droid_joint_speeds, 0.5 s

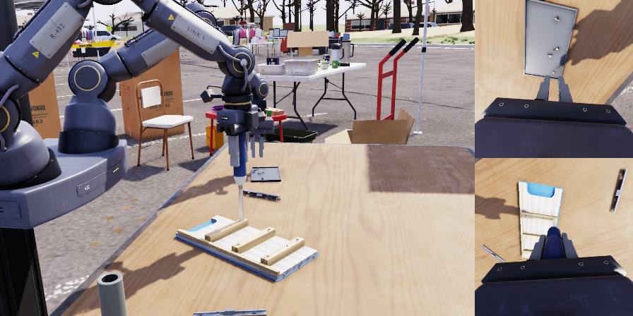R joints -37 57 -14 77 -6 57 50, 509 38 941, 0 -1 -100, 31 95 -1, 30. L joints 15 56 -44 74 28 47 49, 461 527 821, 0 0 -100, -97 -26 0, 15. Torso joints 553. Base. Camera 738 -965 1231, -22 94 -27, 98 22 -4

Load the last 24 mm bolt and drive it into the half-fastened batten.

[0.00, -0.03, 0.01, -0.01, -0.02, 0.03, -0.06, 1.00, 0.00, 0.00, 0.00, 0.00, 0.00, 0.00, 0.00, 0.86, 0.000, 0.000, 0.000, 0.000]
